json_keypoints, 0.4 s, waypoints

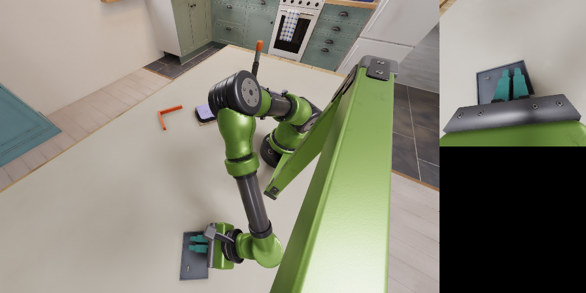R 92 461 781, 67 39 -63, 50 -86 0, 10. Camera 21 439 1297, 33 -49 -81, -83 -56 0
{"arm": {"points": [10.8, 414.3, 856.8, 84.0, 474.3, 781.4, 99.2, 448.0, 781.4]}}

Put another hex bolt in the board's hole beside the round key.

{"arm": {"points": [10.6, 414.1, 855.8, 84.5, 472.8, 780.4, 98.3, 449.1, 780.4]}}
